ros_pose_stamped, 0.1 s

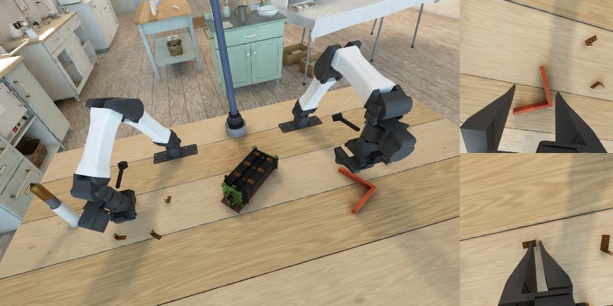R 280 -465 26, -31 0 -95, 2 100 0, 13. L 397 296 107, -7 2 -100, -2 100 2, 75. Camera 820 -148 682, -70 9 -70, 23 97 -11
right_pose: {position: {x: 0.2796, y: -0.4651, z: 0.0260}, orientation: {x: -0.009, y: -0.988, z: 0.000, w: 0.156}}
right_gripper: {position: 0.0127}
left_pose: {position: {x: 0.3973, y: 0.2960, z: 0.1066}, orientation: {x: 0.008, y: -0.999, z: -0.010, w: 0.035}}
left_gripper: {position: 0.0750}

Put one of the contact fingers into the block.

right_pose: {position: {x: 0.2799, y: -0.4653, z: 0.0267}, orientation: {x: -0.009, y: -0.988, z: 0.001, w: 0.156}}
right_gripper: {position: 0.0129}
